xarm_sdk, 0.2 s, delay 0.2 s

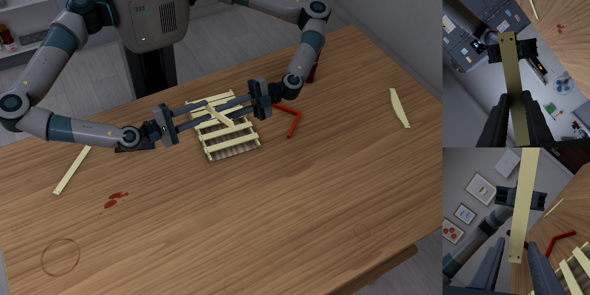R 563 -12 221, 0 100 1, 50 1 -87, 38. L 629 11 259, 0 -100 -1, 50 1 -87, 23. Base. Camera 1269 -336 1133, -50 27 -82, 46 89 2
right.set_servo_cartesian([562.7, -11.7, 220.9, -89.4, -29.8, -0.2])
right.set_gripper_position(250)
left.set_servo_cartesian([628.5, 11.0, 259.3, -90.5, 29.8, 179.8])
left.set_gripper_position(153)
base.move(0.0, 0.0, 0.0)

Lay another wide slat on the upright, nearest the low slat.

right.set_servo_cartesian([562.6, -10.0, 222.3, -90.1, -29.9, 0.2])
left.set_gripper_position(128)
base.move(0.0, -0.1, 0.0)
